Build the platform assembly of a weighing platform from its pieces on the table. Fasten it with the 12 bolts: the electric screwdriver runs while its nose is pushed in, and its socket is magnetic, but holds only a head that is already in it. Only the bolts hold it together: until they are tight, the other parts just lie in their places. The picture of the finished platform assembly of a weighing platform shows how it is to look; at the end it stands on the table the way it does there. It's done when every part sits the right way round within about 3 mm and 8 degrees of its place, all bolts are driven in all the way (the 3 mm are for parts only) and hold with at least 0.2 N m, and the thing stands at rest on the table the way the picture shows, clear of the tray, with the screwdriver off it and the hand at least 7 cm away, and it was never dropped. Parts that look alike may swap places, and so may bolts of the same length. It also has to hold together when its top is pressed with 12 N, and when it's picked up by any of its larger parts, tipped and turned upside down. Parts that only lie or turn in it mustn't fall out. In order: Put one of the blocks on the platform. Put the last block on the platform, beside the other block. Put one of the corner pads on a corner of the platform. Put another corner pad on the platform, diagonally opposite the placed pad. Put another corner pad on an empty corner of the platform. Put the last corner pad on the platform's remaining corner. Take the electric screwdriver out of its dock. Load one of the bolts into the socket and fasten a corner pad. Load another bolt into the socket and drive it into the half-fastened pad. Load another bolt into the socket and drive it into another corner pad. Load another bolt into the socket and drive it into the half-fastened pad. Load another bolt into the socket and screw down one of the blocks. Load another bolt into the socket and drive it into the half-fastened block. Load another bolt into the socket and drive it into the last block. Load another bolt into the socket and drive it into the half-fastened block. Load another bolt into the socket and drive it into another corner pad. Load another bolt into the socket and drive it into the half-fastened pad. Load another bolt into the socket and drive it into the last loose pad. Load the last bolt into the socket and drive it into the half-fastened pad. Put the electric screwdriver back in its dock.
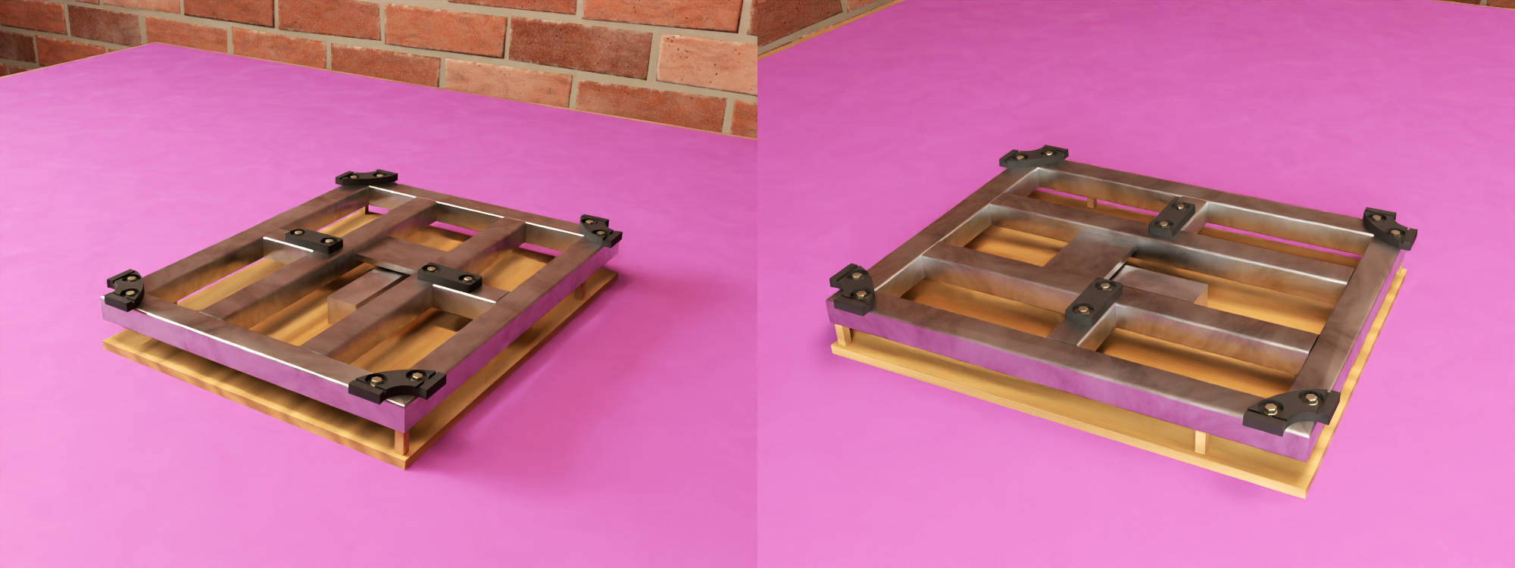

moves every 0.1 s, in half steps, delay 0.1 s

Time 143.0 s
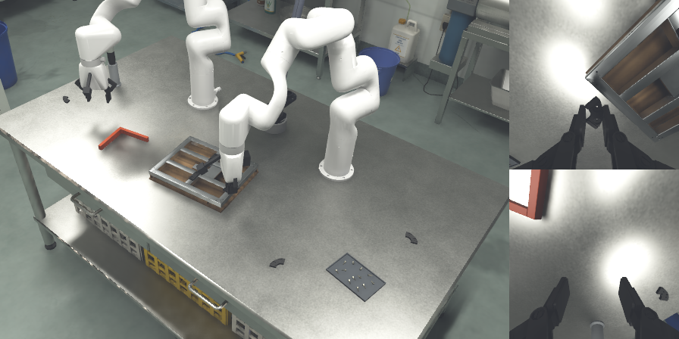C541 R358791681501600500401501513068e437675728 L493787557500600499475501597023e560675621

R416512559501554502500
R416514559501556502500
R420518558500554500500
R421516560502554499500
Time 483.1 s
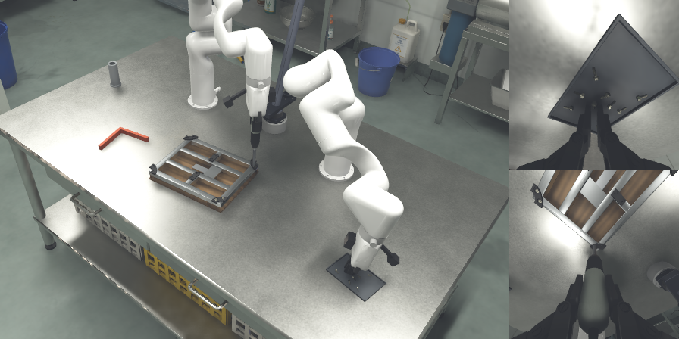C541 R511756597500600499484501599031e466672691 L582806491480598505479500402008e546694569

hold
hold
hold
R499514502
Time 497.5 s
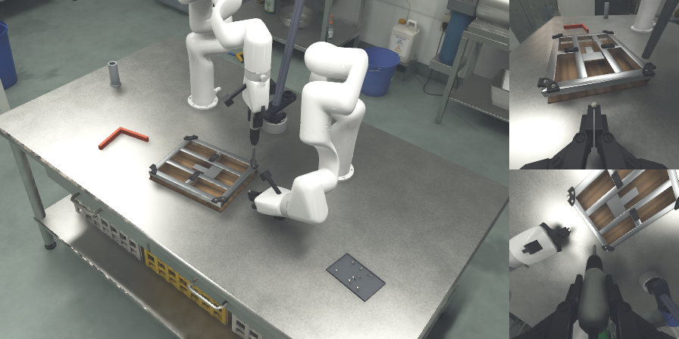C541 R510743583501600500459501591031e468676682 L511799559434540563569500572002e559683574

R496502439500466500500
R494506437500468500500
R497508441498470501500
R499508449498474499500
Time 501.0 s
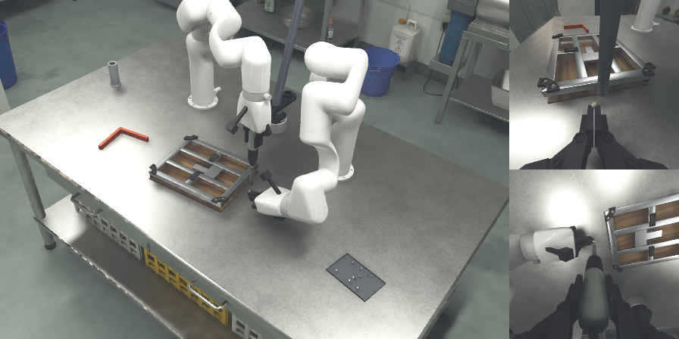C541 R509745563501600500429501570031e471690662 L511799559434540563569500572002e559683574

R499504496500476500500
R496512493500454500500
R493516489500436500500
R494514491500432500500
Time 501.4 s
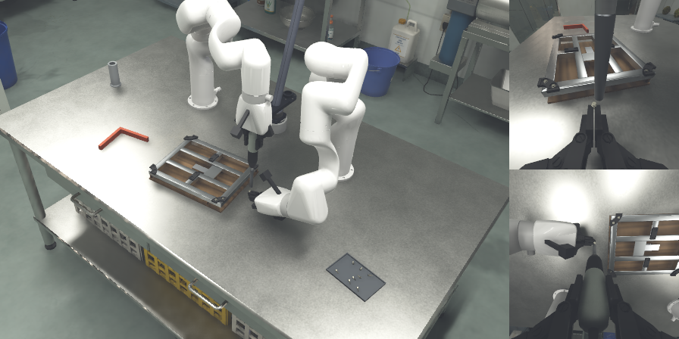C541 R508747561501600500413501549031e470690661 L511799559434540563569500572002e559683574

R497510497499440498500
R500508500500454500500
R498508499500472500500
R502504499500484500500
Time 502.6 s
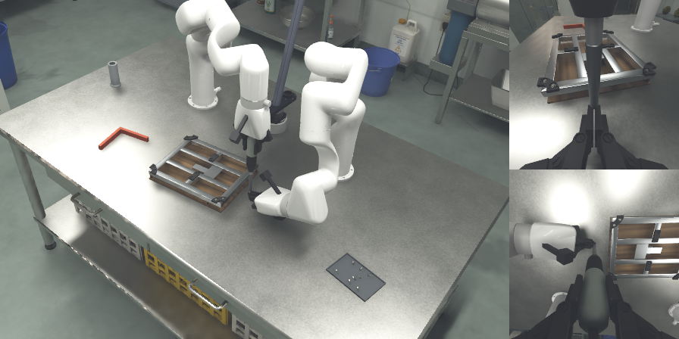C541 R508750560501600500419501559031e470691660 L511799559434540563569500572002e559683574

R499502498500560500500
R500502500500560500500
R502502501501558502500
R501502502500558500500
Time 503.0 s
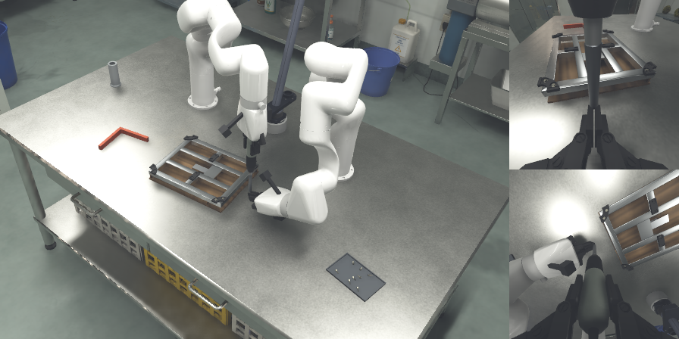C541 R507750560501600499453501588031e471691661 L511799559434541563569500572002e559683574

R501502502500560500500 L500498500
R498502501500560500500
R501502502500558500500
R501502502500558500500
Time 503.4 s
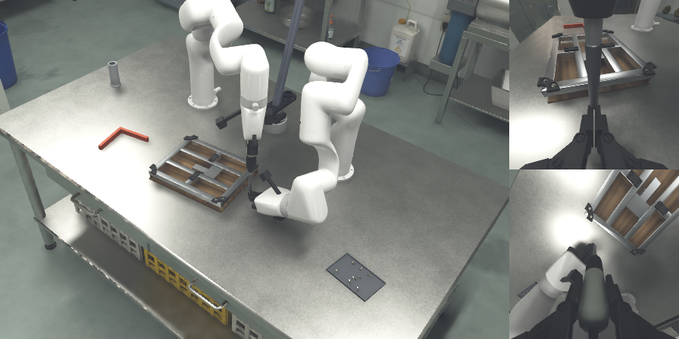C541 R507750561500600499496501600031e473690662 L511799559434541563569500572002e559683574

R502502499500560500500
R502502499502560499500
R500502500500550500500
R501502502500508500500
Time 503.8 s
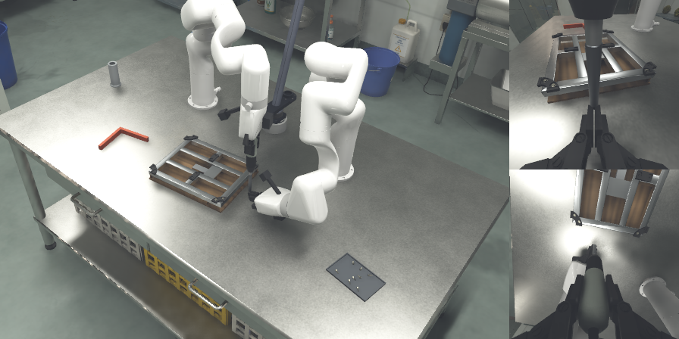C541 R508751561499600499540501592031e474690662 L511799559434541563569500572002e559683574

R500502500499464498500
R500502500501444498500
R500502500501440498500
R502502499500440500500
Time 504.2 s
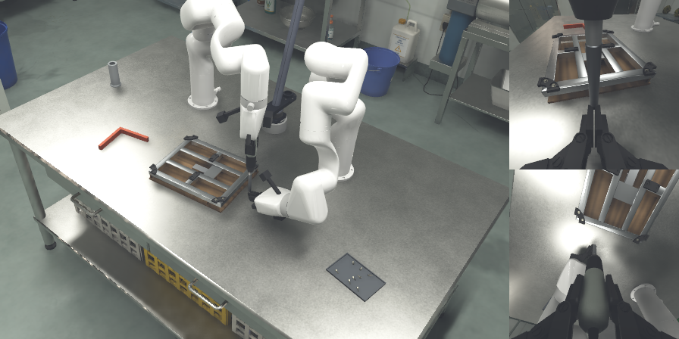C541 R507751561500600499516501599031e474690662 L511799559434541563569500572002e559683574

R502502499499446498500
hold
R500504500499500498500
hold
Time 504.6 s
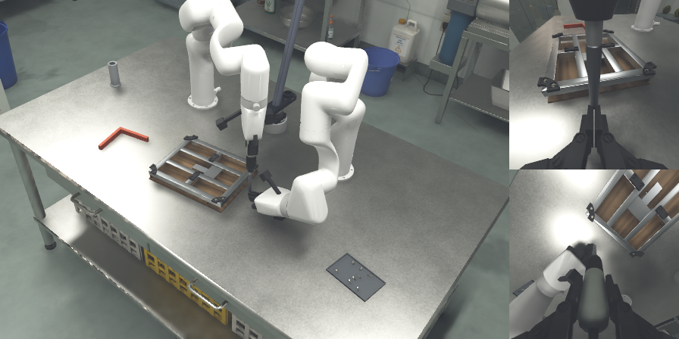C541 R507751561500600499487501599031e473690661 L511799558434541563569500572002e559683574

hold
R500502500499502498500
hold
hold
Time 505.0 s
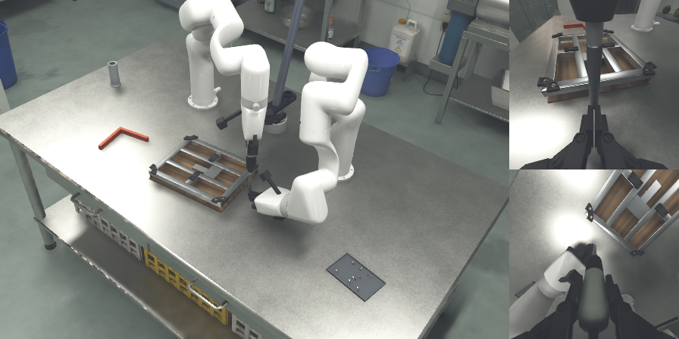C541 R508751561500600499489501599031e473690662 L511799559434541563569500572002e559683574

hold
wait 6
R501502498501494498500
R501500498501474498500
R502498499499456498500
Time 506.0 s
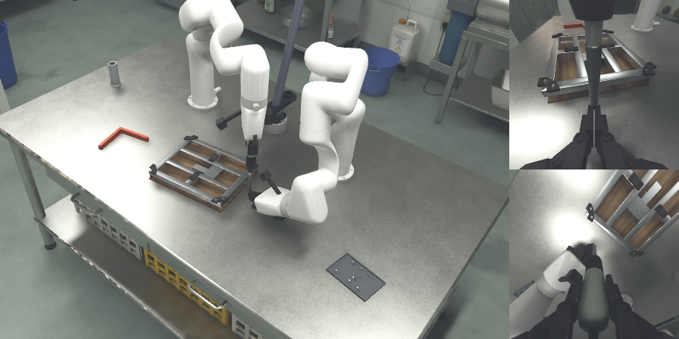C541 R507751561500600499485500599031e473690661 L511799559434541563569500572002e559683574

R502498501499450498500
R501500502499450498500
R498500501499450498500
R498500499501450498500
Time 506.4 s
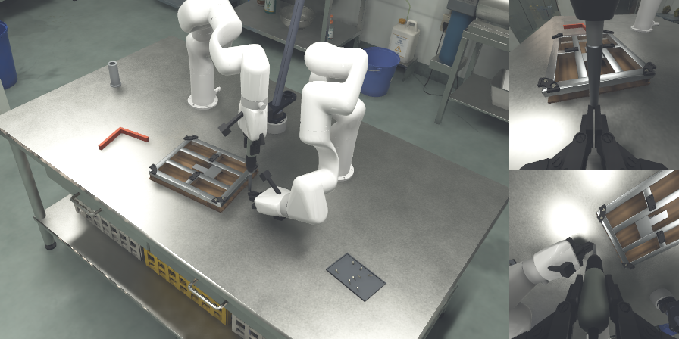C541 R507751561500600499449501586031e472690661 L511799559434541563569500572001e559683574

R499500498501450498500
R499498496500450500500
R501496498498450499500
R501498502500510500500 L500500500
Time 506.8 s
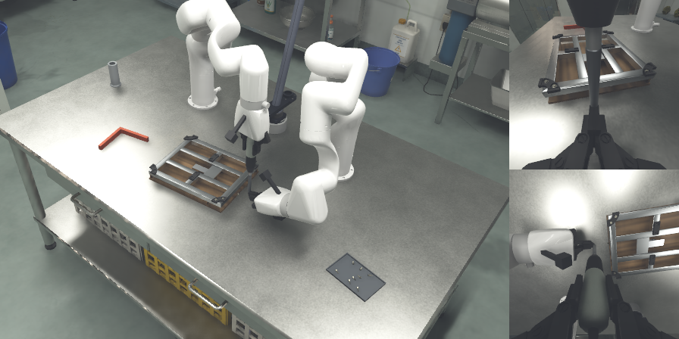C541 R507751560501600500421500561031e471691660 L511799558434540563569501572000e559683574

hold
R500498500
hold
hold
hold
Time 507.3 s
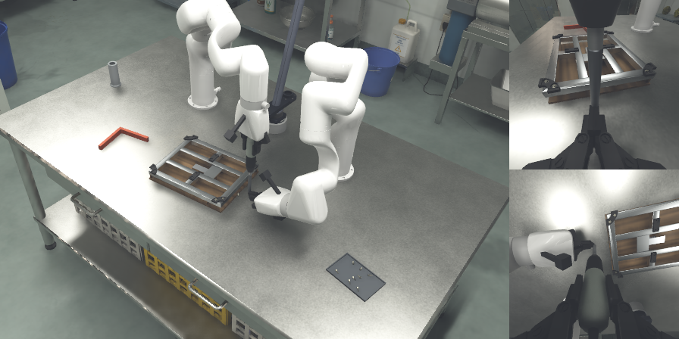C541 R507751561501600500427500568031e471691660 L511799558434540563569500572000e559683574

L500500500500500500514
hold
hold
hold
hold
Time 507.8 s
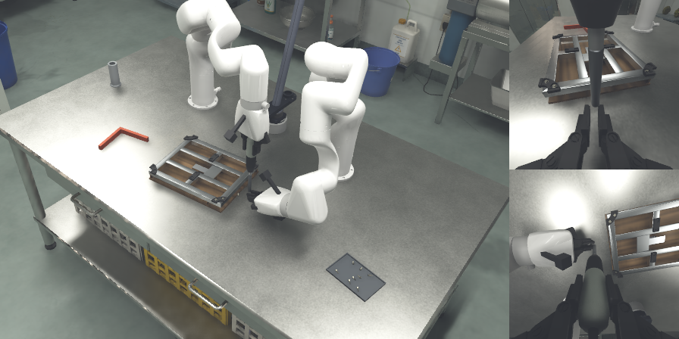C541 R507751561501600500427500568031e471691660 L511799558434540563569500572015e559683574

hold
L501500498
R500492500 L510498491
R500486500 L520496482
R500476500 L531492469
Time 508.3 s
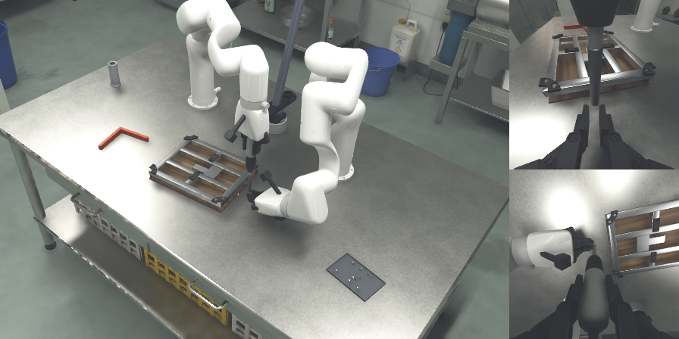C541 R507751561501600500427500568031e471691660 L512798558434540563569500572014e559683573

R500472500 L537492461
R500476500 L533494467
R500486500 L522496480
L510498489
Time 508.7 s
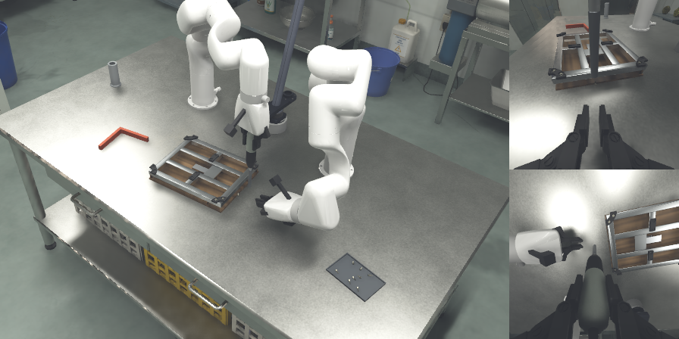C541 R507746561501600500427501568031e471691660 L519797551434540563569501572014e561683571

hold
R500496500
hold
hold
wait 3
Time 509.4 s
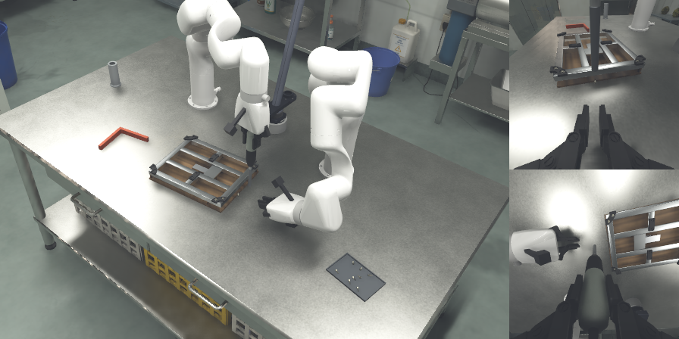C541 R507745561501600500427500568031e471691660 L520797549434540563569500572014e562684570

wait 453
R498498501
R491496506 L499498502503498495500
R479494516 L497498505507492486495
R462488529 L493496506514484474500
R447486541 L492496508519478462500
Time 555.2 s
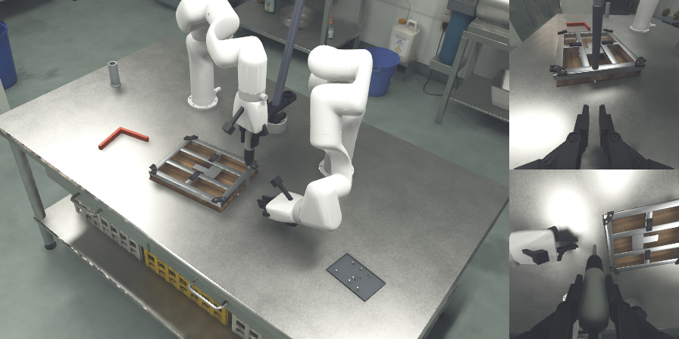C541 R505745562501600500427500568031e470689662 L520796550434542562567495574014e562683571

R435486552 L488492511523472453500
R431488561 L489492513527466445500
R431488561 L489492513527464445500
R431488559 L489492515526462448500
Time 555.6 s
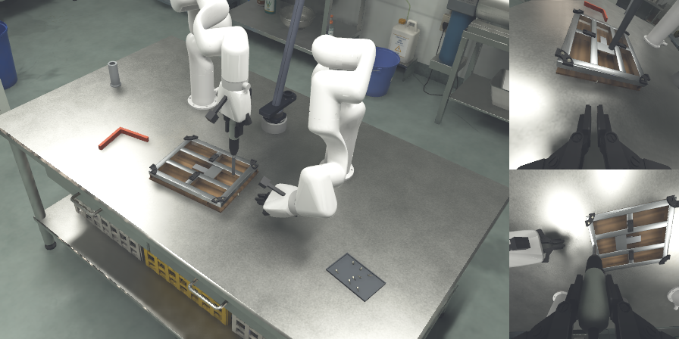C541 R492742573501600500427501568031e464678676 L517795552438553558543462582008e565678580

R426490558500502500500 L489494513524458448500
R426492557 L489496513524456448500
R428496556 L488496511522454451500
R427498560 L487494514522452451500
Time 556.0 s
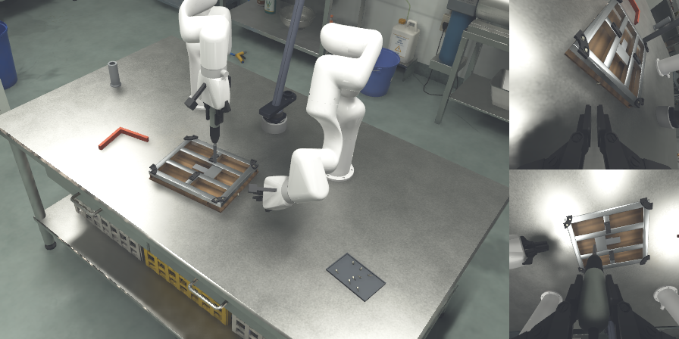C541 R477741586501600499427501568031e460672691 L515793555444565551499438578008e571673589

R430498557500502500500 L489496513520450451500
R431502559 L487496512519448454500
R428504558 L489498513518446456500
R429504560 L489498513516444457500
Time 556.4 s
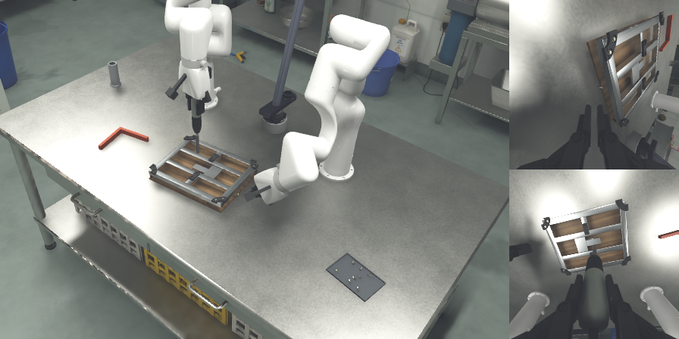C541 R461741598501600499427501569031e460669705 L512793558452576543449436557008e577671595

R434506556 L487500514514444459500
R444508546500502500500 L488502511513444462500
R463506532 L489502513511442462500
R480500518 L489500513509438464500
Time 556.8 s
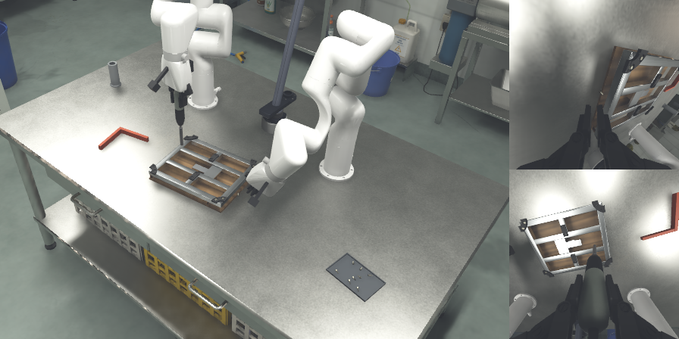C541 R447743610501600499428501569031e460669716 L509793560461586534414453521008e581670599

R494500508 L491502515508438467500
L491504513508438467500
L489504513506436469500
L489504513503436470500
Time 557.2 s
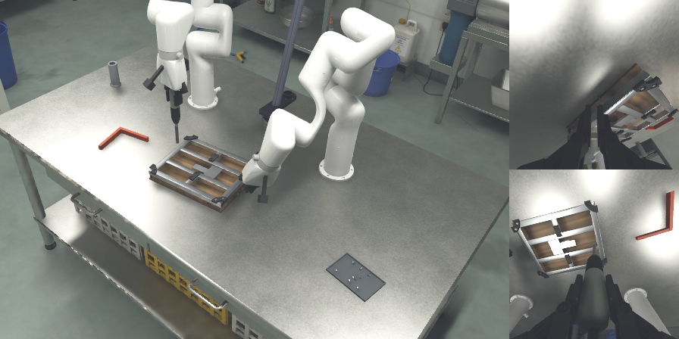C541 R444744613501600500428501570031e460670718 L507793563471593524406477475008e583669602

R500498500 L489504513501434473500
L489506513500434475500
L491506513501438479500
L492504508500450484500
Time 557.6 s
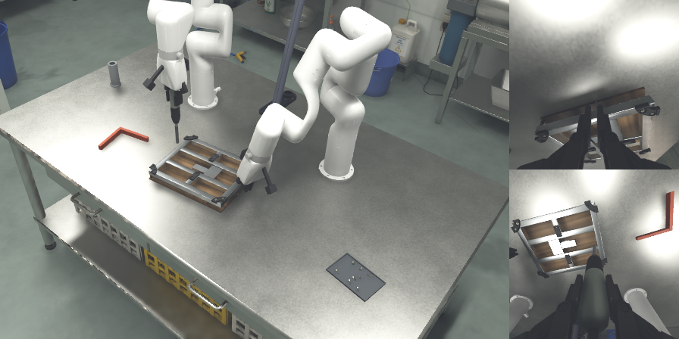C541 R444744613501600500428501570031e460670718 L504794566481597514426496432008e582669603

L495502505499466488500
L497502505498480494500
L500500500
hold
